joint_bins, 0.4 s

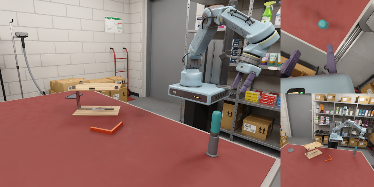R joints -45 47 15 71 -57 86 -86, 477 449 302, 22 -27 -94, -77 -63 0, 70. Torso joints 589. Base. Camera 1225 701 450, -66 -70 -26, -73 68 1

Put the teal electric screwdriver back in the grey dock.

done
